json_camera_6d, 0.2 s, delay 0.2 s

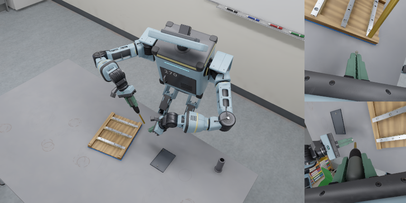R -113 19 1691, 43 80 42, -77 9 63, 31. L -10 178 1757, -58 35 73, 32 -73 60, 2. Base. Camera 2212, 7 -71 -70
{"right": {"position": [-0.113, 0.019, 1.691], "rotation": [-0.469, 0.598, -0.650, -0.769, 0.085, 0.633], "gripper": 0.031}, "left": {"position": [-0.010, 0.178, 1.757], "rotation": [-0.746, -0.587, -0.314, 0.320, -0.730, 0.604], "gripper": 0.002}, "base": [0.000, 0.000, 0.000]}

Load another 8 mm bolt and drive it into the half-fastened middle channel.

{"right": {"position": [-0.104, 0.028, 1.698], "rotation": [-0.469, 0.599, -0.649, -0.758, 0.104, 0.644], "gripper": 0.000}, "left": {"position": [-0.015, 0.167, 1.763], "rotation": [-0.627, -0.744, -0.232, 0.469, -0.598, 0.650], "gripper": 0.000}, "base": [0.000, 0.000, 0.000]}
